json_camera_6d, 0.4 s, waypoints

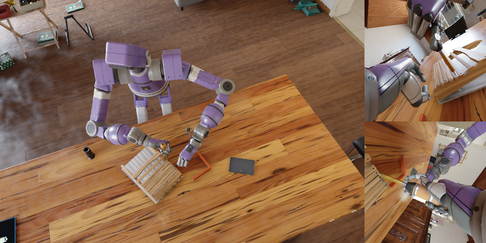R -71 200 1561, 48 86 -16, 86 -43 26, 0, tips 66 96 78, 21 32 75, 5 28 62, -11 27 53. L 0 245 1660, -20 80 57, 55 -40 74, 3, tips 17 -34 106, 19 -60 108, 6 -44 74, -10 -40 66. Base. Camera 2397, -7 -53 -84
{"right": {"position": [-0.071, 0.200, 1.561], "rotation": [-0.159, 0.260, 0.952, 0.864, -0.430, 0.262], "gripper": 0.000, "thumb": [0.066, 0.096, 0.078], "index": [0.021, 0.032, 0.075], "middle": [0.005, 0.028, 0.062], "ring": [-0.011, 0.027, 0.053]}, "left": {"position": [0.000, 0.245, 1.660], "rotation": [-0.814, -0.458, 0.358, 0.547, -0.396, 0.737], "gripper": 0.003, "thumb": [0.017, -0.034, 0.106], "index": [0.019, -0.060, 0.108], "middle": [0.006, -0.044, 0.074], "ring": [-0.010, -0.040, 0.066]}, "base": [0.000, 0.000, 0.000]}

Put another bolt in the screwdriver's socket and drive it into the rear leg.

{"right": {"position": [-0.070, 0.203, 1.566], "rotation": [-0.159, 0.249, 0.955, 0.864, -0.434, 0.257], "gripper": 0.000, "thumb": [0.063, 0.096, 0.080], "index": [0.022, 0.032, 0.070], "middle": [0.006, 0.030, 0.059], "ring": [-0.011, 0.030, 0.050]}, "left": {"position": [0.000, 0.245, 1.659], "rotation": [-0.820, -0.450, 0.352, 0.538, -0.402, 0.741], "gripper": 0.003, "thumb": [0.017, -0.034, 0.106], "index": [0.019, -0.060, 0.108], "middle": [0.006, -0.044, 0.074], "ring": [-0.010, -0.040, 0.065]}, "base": [0.000, 0.000, 0.000]}
